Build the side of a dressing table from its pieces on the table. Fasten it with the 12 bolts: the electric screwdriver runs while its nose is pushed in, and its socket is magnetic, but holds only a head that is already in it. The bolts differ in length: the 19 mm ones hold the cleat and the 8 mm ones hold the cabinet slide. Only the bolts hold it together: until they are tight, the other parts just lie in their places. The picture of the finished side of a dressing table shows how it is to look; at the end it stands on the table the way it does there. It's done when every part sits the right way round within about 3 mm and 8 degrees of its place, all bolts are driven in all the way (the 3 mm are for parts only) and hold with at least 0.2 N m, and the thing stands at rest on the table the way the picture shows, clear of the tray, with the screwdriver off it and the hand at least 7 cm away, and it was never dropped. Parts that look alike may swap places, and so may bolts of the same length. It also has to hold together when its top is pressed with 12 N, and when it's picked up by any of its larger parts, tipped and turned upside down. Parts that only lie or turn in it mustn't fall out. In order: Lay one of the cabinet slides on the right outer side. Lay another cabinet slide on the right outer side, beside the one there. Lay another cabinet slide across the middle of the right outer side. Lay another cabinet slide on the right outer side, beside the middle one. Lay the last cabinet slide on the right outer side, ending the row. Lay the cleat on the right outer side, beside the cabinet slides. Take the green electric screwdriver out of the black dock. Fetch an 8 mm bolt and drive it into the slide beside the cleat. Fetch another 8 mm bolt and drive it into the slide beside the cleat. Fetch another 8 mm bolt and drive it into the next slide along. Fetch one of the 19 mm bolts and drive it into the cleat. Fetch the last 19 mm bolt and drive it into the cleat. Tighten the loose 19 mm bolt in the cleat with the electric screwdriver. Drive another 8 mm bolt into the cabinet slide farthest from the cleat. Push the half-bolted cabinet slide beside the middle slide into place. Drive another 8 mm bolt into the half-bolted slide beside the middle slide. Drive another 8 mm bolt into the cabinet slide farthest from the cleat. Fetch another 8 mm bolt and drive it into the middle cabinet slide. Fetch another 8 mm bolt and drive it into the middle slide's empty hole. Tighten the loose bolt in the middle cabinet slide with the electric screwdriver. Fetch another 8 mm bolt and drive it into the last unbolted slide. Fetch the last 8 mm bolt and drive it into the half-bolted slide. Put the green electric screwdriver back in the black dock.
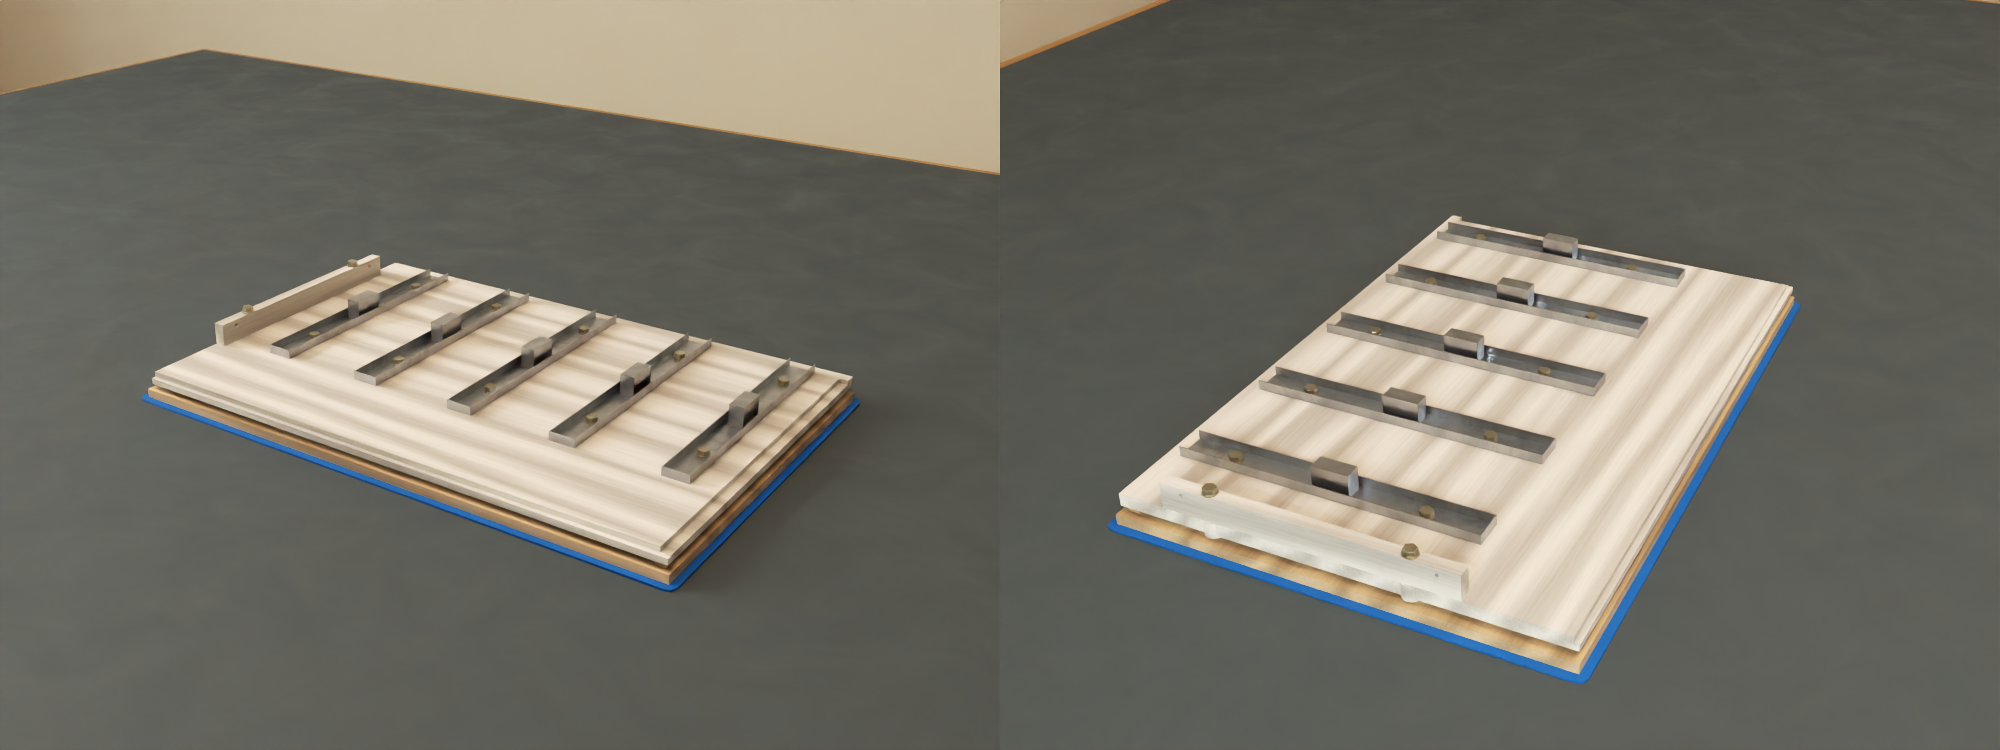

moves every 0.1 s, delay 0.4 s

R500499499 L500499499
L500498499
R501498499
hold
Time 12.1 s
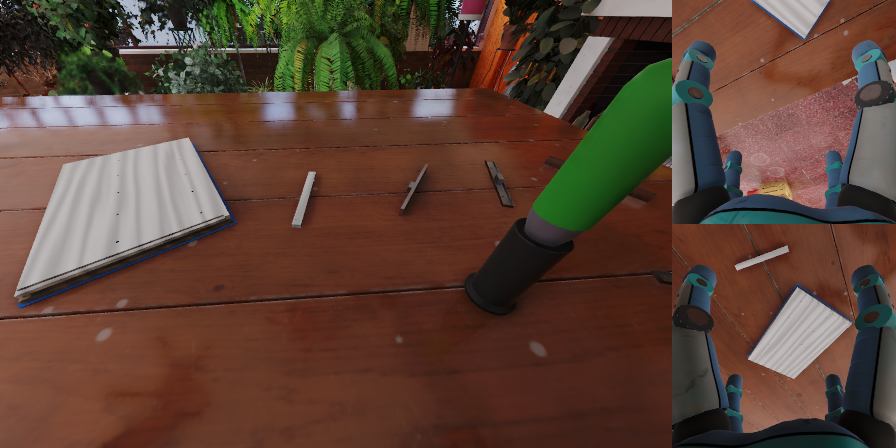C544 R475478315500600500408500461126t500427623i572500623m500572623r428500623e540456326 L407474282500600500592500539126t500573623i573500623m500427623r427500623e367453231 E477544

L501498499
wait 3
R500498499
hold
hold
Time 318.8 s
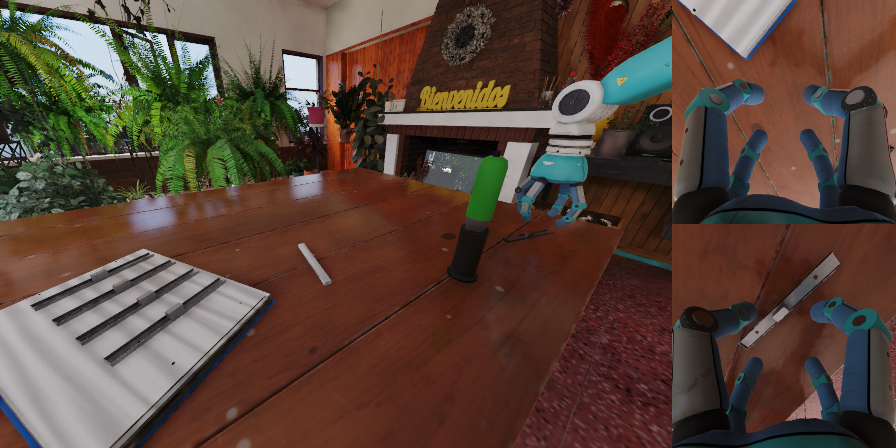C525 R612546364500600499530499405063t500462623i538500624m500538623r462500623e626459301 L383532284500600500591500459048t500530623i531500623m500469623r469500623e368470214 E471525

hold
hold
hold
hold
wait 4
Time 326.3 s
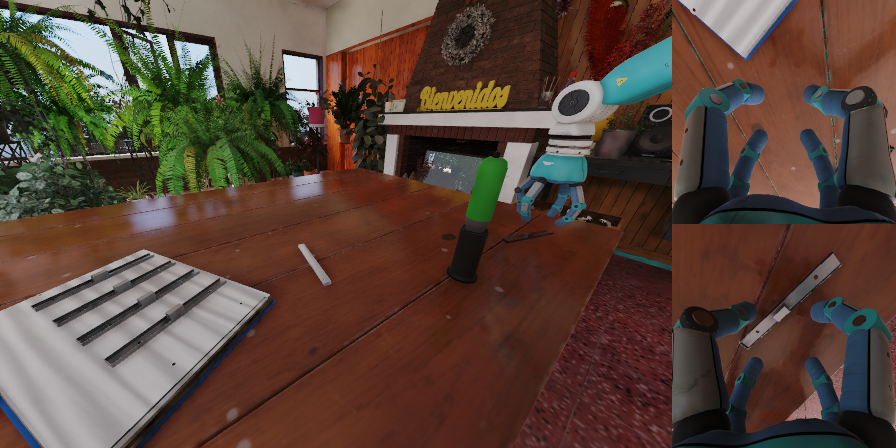C525 R611546364500600500530500405062t500462623i538500624m500538623r462500623e626459301 L383532284500600500591500459048t500530623i531500623m500469623r469500623e368470214 E471525

R500514500500500500500t500504500m500494500r505500500
R500511500t500502499i497500499m500496499r503500499
Rt500506498i492500497m500492497r508500497
R501500499t500506498i491500497m500492497r508500497
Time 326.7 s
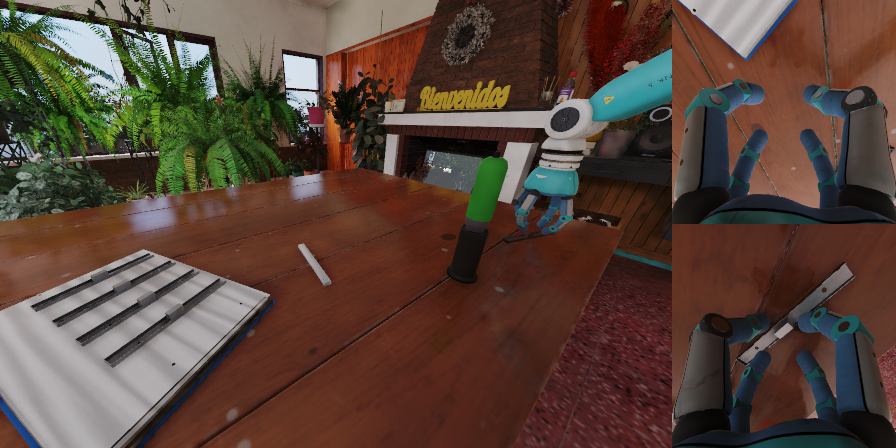C525 R611554365500600500531500405035t500476623i524500623m500525623r475500623e625463304 L383532284500600500591500459048t500530623i531500623m500469623r469500623e368470213 E471525

hold
Rt500503499i496500499m500496499r504500499
Rt500501502i501500503m500500503r499500503
Ri506500503r494500503
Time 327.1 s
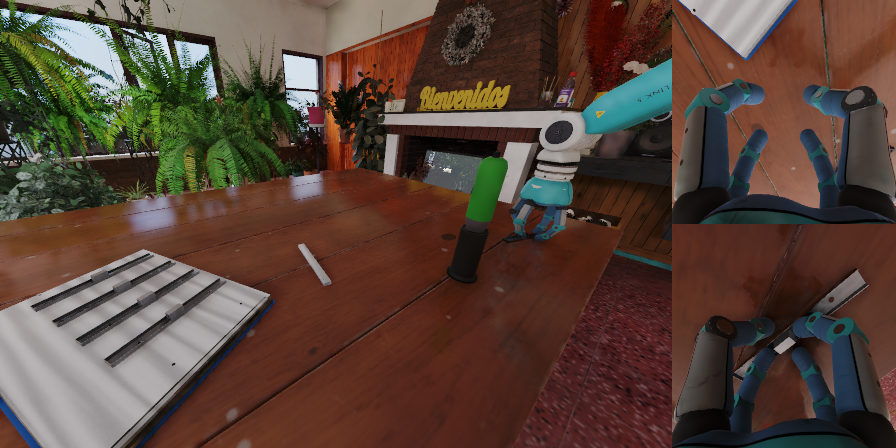C525 R611558365500600500531500405024t500481622i518500621m500518622r481500621e624466305 L383532284500600500591500459048t500530623i531500623m500469623r469500623e368470213 E471525

Rt500501502m500499502r495500502
Rt500504501m500496501
Rt500505500m500495500
Rt500506500m500494500
Rm500494499
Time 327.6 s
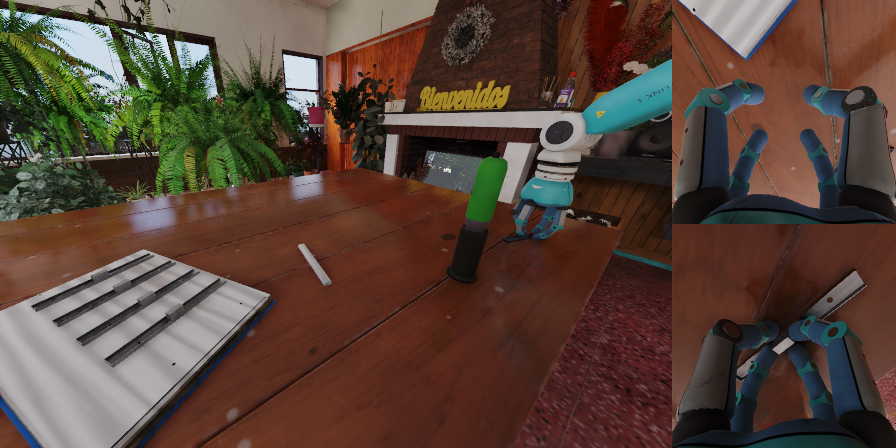C525 R612558365500600500531500405017t500484623i516500623m500515623r483500623e624466305 L383532284500600500591500459048t500530623i531500623m500469623r469500623e368470214 E471525

Rt500503498i495500498m500495497r504500498
Rt500506496i491500496m500490494r509500496
hold
Ri494500498r506500498
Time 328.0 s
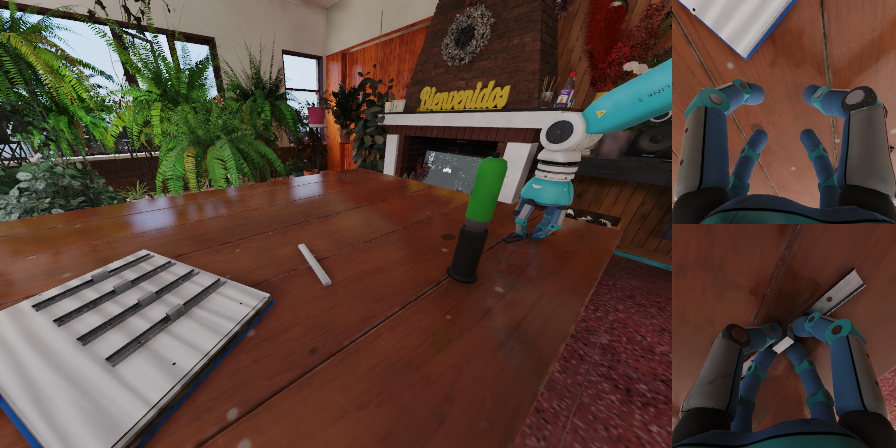C525 R612558365500600500531500405010t500488624i519500623m500512624r479500623e624466305 L383532284500600500591500459048t500530623i531500623m500469623r469500623e368470214 E471525

Rt500504498
hold
hold
hold
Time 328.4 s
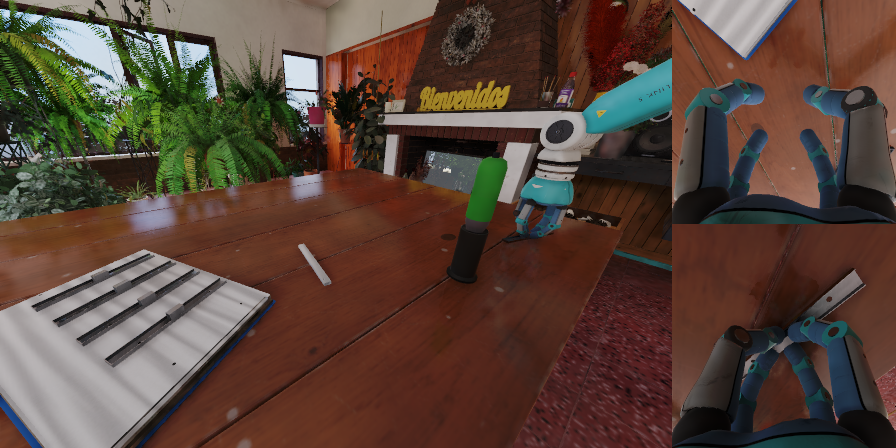C525 R612558365500600500531500405004t500491622i513500621m500508622r485500621e624466305 L383532284500600500591500459048t500530623i531500623m500469623r469500623e368470214 E471525

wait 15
Rt500503499
hold
hold
hold
hold
hold
hold
hold
hold
hold
hold
Ri496501498
Ri496501498
Ri496501498
Rr504501498
Rr504501498
Rr504501498
Ri497501498
Ri497501499r504501499
Ri497501499r504501499
Ri496501498r504501498
Ri496501498r504501498
Ri496501498r504501498
Ri497501498r504501498
Ri497501498r504501498
Ri497501498r504501498
Ri496501499r504501499
Ri496501499r504501498
Ri496501499r504501499
Ri497501498r505501498
Ri497501498r504501498
Ri497501498r504501498
Ri497501498r504501498
Ri497501498r504501498
R500498499i497501499r504501498
R500492500i497501499r504501498
R500482500i496501499r504501498
R501470499i496501498r504501498
R501460499i496501498r504501498
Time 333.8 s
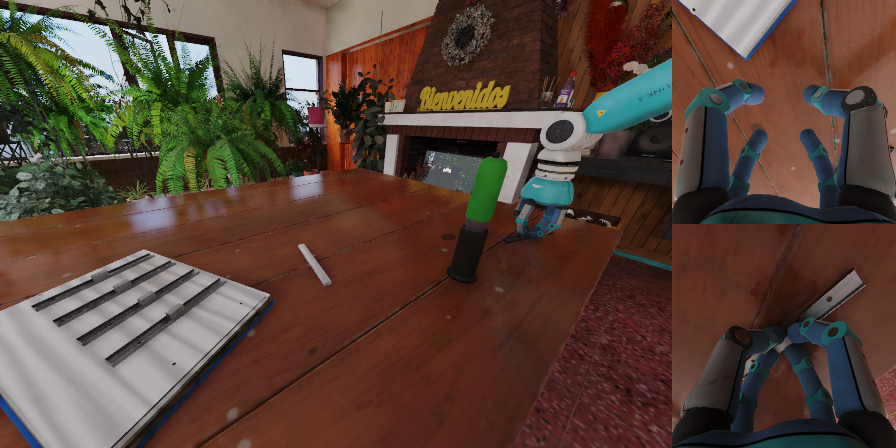C525 R612558365500600500531500405004t500492622i513500621m500509622r485500621e624466305 L383532284500600500591500459048t500530623i531500623m500469623r469500623e368470214 E471525

R500452499i496501498r504501498
R500447499i496501498r504501498
R500446499i497501498r504501498
R500446500i497501498r504501498
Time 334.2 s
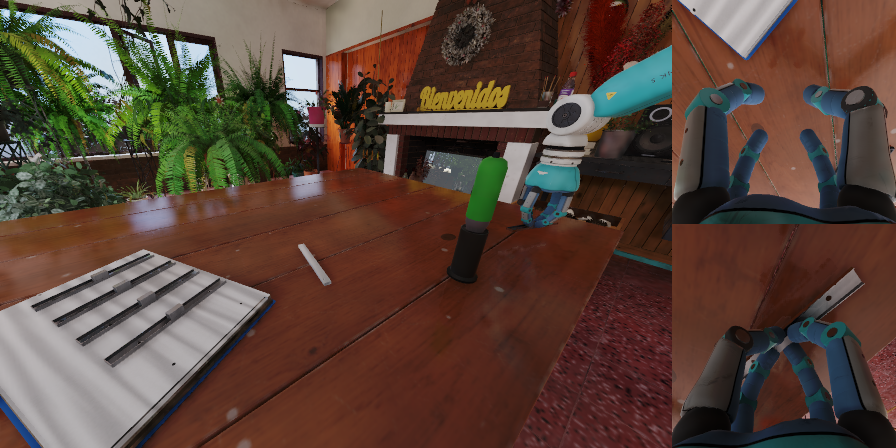C525 R612549365500600500531500405004t500492622i513500621m500508622r485500621e625462303 L383532284500600500591500459048t500530623i531500623m500469623r469500623e368470214 E471525

R500446500i496501498r504501498
R498447498i496501499r504501498
R487453493500498500500i496501499r504501498
R475462487500496500500i496501498r504501498
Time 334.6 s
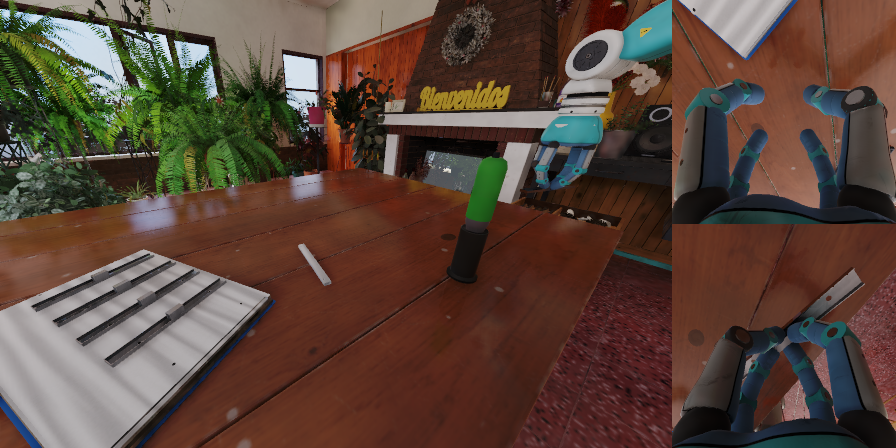C525 R611526365500600500531500405004t500492622i513500621m500508622r485500621e627454298 L383532284500600500591500459048t500530623i531500623m500469623r469500623e368470214 E471525

R463478482500493500500i496501498r504501498
R456491479500492500500i496501498r504501498
R454497477499492500500i496501498r504501498
R453498477499492500500i496501498r504501498
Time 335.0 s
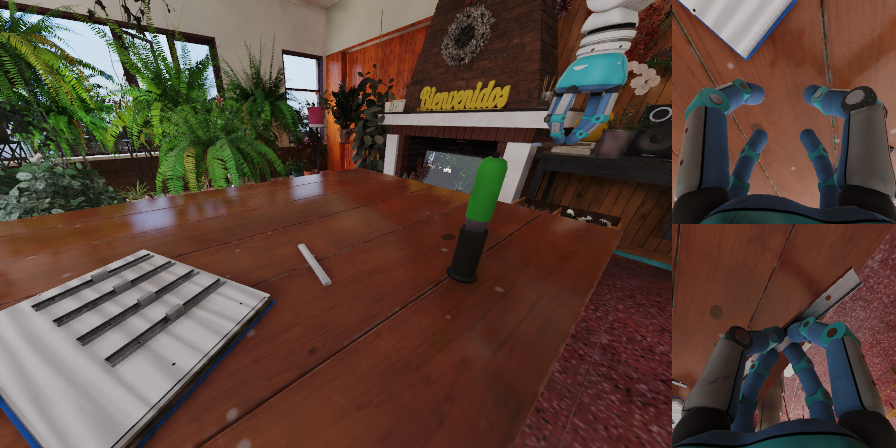C525 R607505363500600500533500405003t500492622i513500621m500508622r485500621e628449294 L383532284500600500591500459048t500530623i531500623m500469623r469500623e368470214 E471525

R453498478500492501500i496501498r504501498
R453498477500492501500i496501498r504501498
R454498477500492500500i496501498r504501498
R453498477500492500500i496501498r504501498
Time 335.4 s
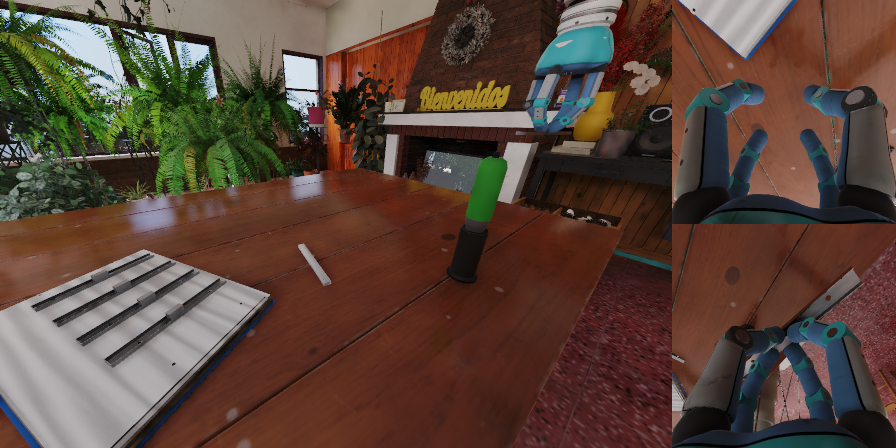C525 R588502354500600500544500410003t500492622i513500621m500508622r485500621e628447293 L383532284500600500591500459048t500530623i531500623m500469623r469500623e368470214 E471525

R452498477499492501500i496501498r504501498e484507524
R453499477499492501500i496501498r504501498
R453498477500492500500i496501498r504501498
R453498477500492500500i496501498r504501498
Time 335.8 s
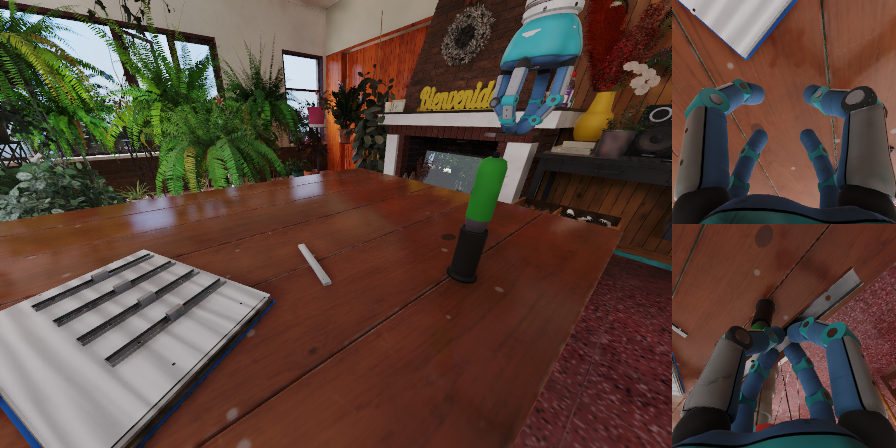C525 R567502344500600501554500416003t500492622i513500621m500508622r485500621e625450298 L383532284500600500591500459048t500530623i531500623m500469623r469500623e368470214 E471525

R453498478500492500500i496501498r504501498
R453498478500492500500i496501498r504501498e461506529
R453498477500492501500i496501498r504501498
R452498476500492501500i496501498r504501498
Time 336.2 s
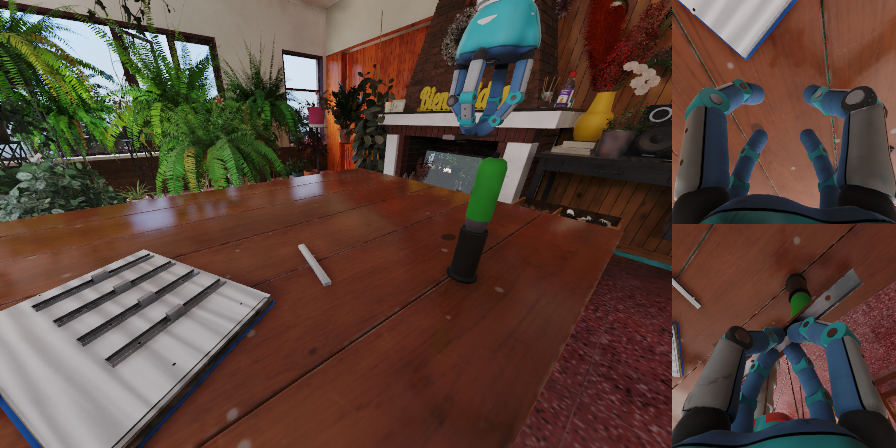C525 R546502334500600500564500424003t500492622i513500621m500508622r485500621e616454310 L383532284500600500591500459048t500530623i531500623m500469623r469500623e368470214 E471525

R453498476500492500500i496501498r504501498
R453498477500492500500i496501498r504501498
R453498477500492501500i496501498r504501498
R453498476500492501500i496501498r504501498
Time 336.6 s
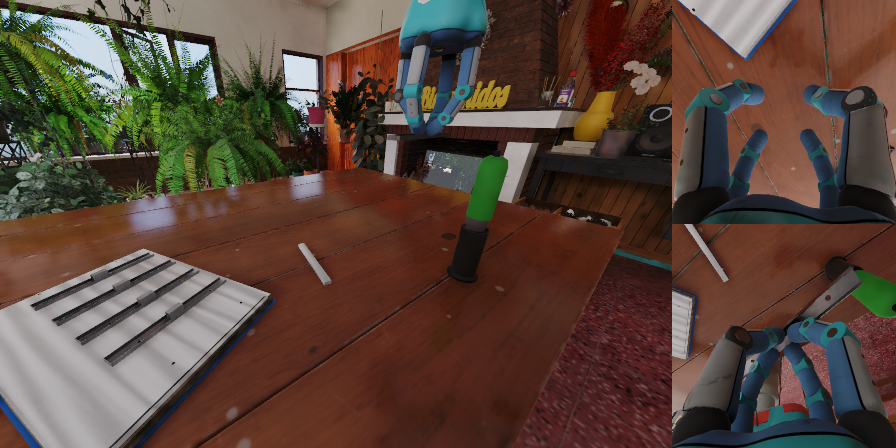C525 R525501324500600500573500432003t500492622i513500621m500508622r485500621e599457323 L383532284500600500591500459048t500530623i531500623m500469623r469500623e368470214 E471525

R453498477500492500500i496501498r504501498
R452498477500492500500i496501498r504501498
R452498476500492501500i496501498r504501498
R455499477500492501500i496501498r504501498
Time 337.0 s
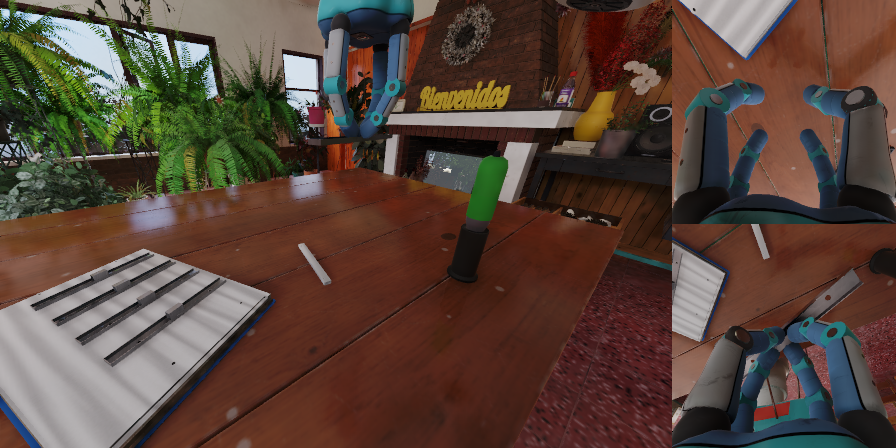C525 R504501314500600500581500442003t500492622i513500621m500508622r485500621e576459332 L383532284500600500591500459048t500530623i531500623m500469623r469500623e368470214 E471525

R459504479500492501500i496501498r504501498
R465510482500493500500i496501498r504501498
R476518487500495500500i496501498r504501498
R487526492500498501500i496501498r504501498
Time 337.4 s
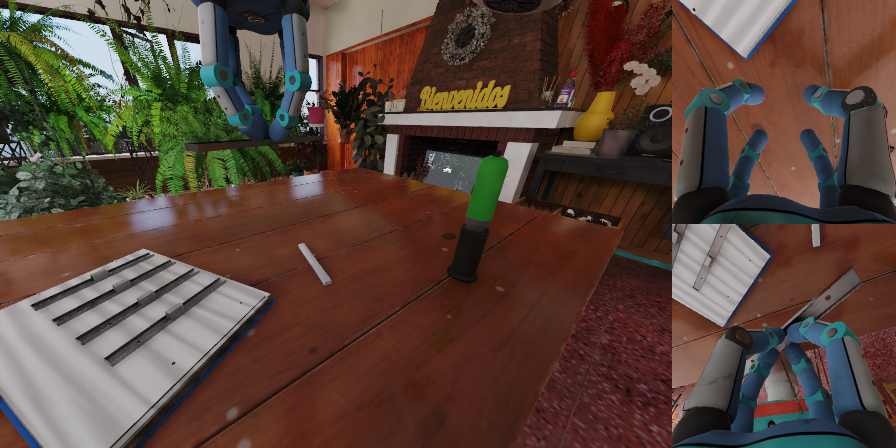C525 R482501304500600500588500452003t500492622i513500621m500508622r485500621e551459332 L383532284500600500591500459048t500530623i531500623m500469623r469500623e368470214 E471525

R495530496i496501498m500494497r504501498
R499532499i496501498r504501498
R500532499i496501498r504501498
R501531499t500503498i496501498r504501498
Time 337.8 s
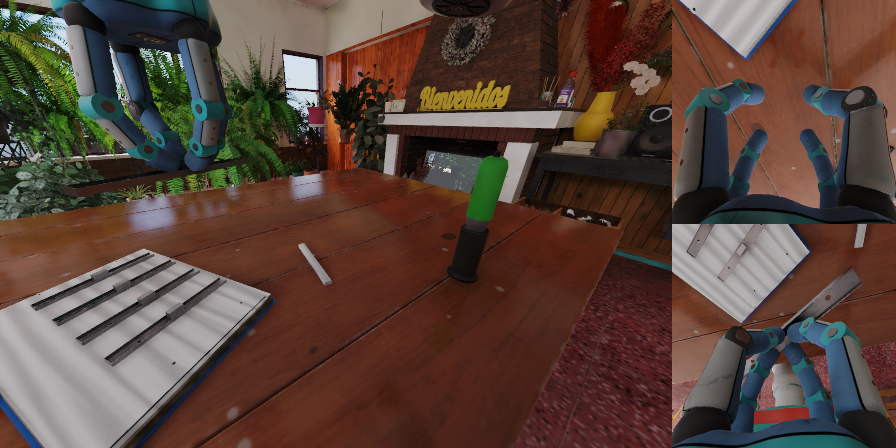C525 R469508298501600500592499460003t500492622i513500621m500508622r485500621e535461328 L383532284500600500591500459048t500530623i531500623m500469623r469500623e368470214 E471525

R501530500i496501498r504501498
R501529500i496501498r504501498
R501524499i496501498r504501498
R500516499i496501498r504501498
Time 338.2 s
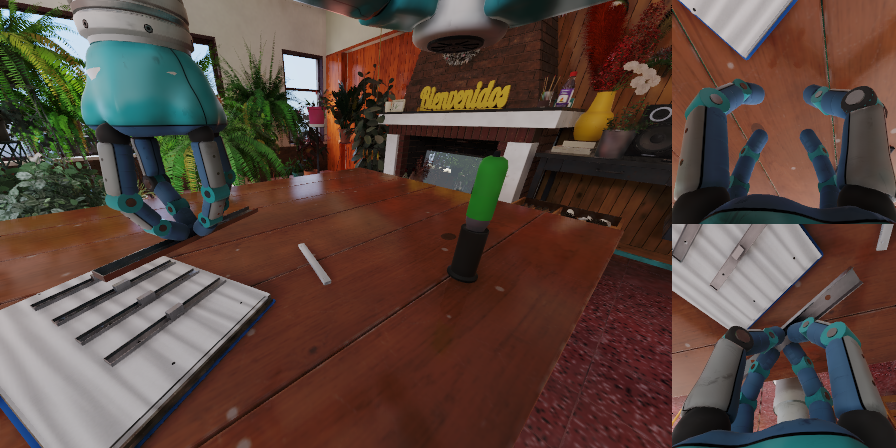C525 R468522297500600500592500460003t500492622i513500621m500508622r485500621e534469328 L383532284500600500591500459048t500530623i531500623m500469623r469500623e368470214 E471525

R500508499i496501498r504501498
Ri496501498r504501498
Ri496501498r504501498
Ri496501498r504501498
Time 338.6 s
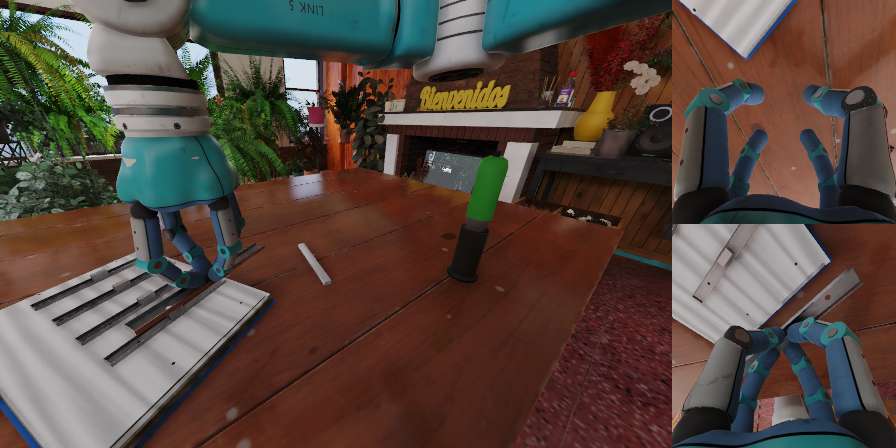C525 R468535297500600500592500460003t500492622i513500621m500508622r485500621e534477328 L383532284500600500591500459048t500530623i531500623m500469623r469500623e368470213 E471525

Ri496501498r504501498
Ri496501498r504501499
Ri496501498r504501499
Ri496501498r504501498
Ri496501498r505501498
Ri496501498r505501498
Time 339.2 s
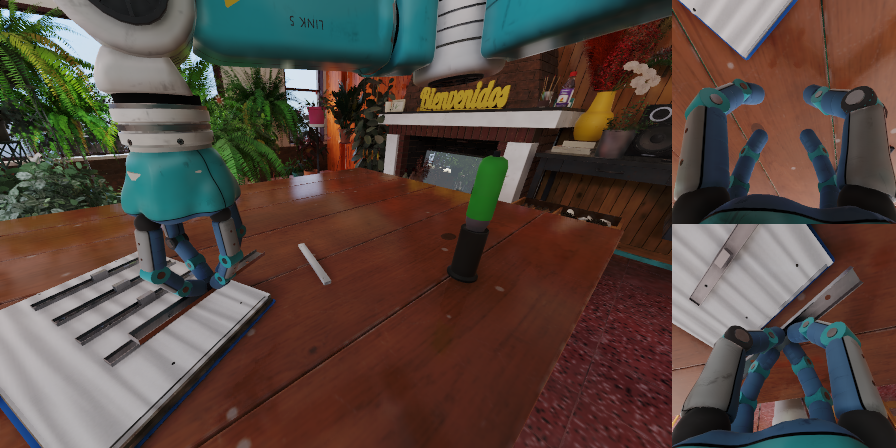C525 R468536297500600500592500460003t500492622i513500621m500508622r485500621e534478328 L383532284500600500591500459048t500530623i531500623m500469623r469500623e368470214 E471525

Ri496501498r504501498
Ri496501498r505501498
Ri496501498r505501498
Ri496501498r505501498
Ri496501498r505501498
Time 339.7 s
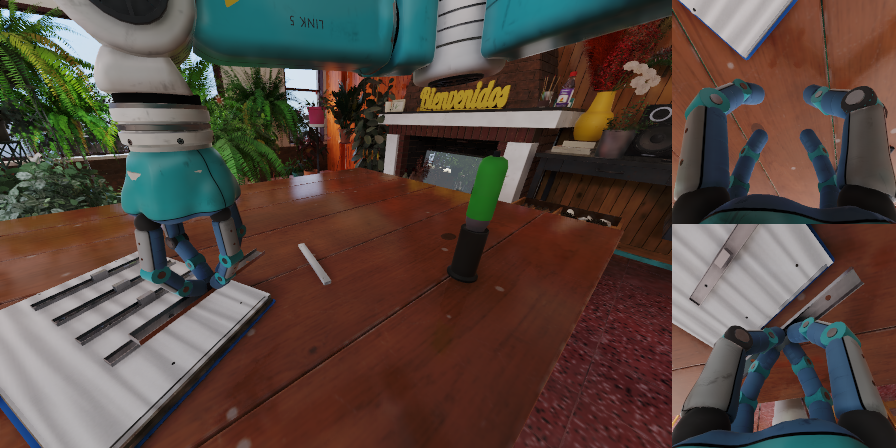C525 R468536297500600500592500460003t500492622i513500621m500508622r485500621e534478328 L383532284500600500591500459048t500530623i531500623m500469623r469500623e368470214 E471525

Ri496501498r505501498
Ri496501498r505501498
Ri496501498r505501498
Ri496501498r505501498
Ri496501498r505501498
Ri496501498r505501497
Ri496501498r505501497
Ri496501498r505501497
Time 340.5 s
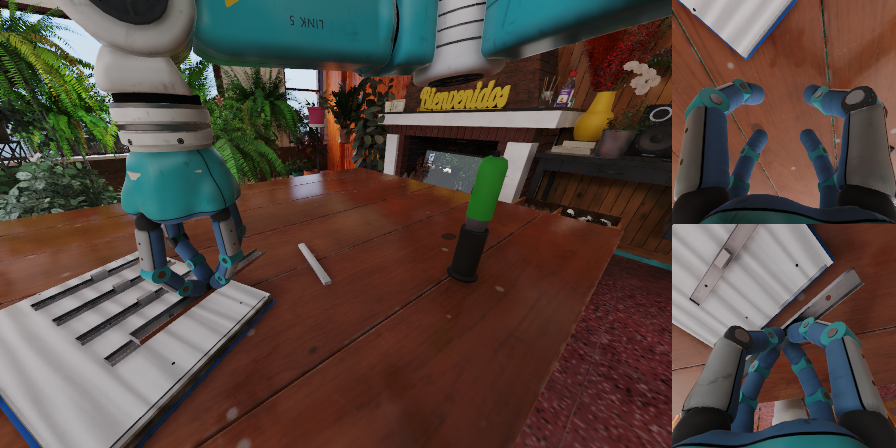C525 R468536297500600500592500460003t500492622i513500621m500508622r485500621e534478328 L383532284500600500591500459048t500530623i531500623m500469623r469500623e368470214 E471525

Ri496501498r505501498
Ri496501498r505501498
Ri496501498r505501498
Ri496501498r505501498
Ri496501498r505501498
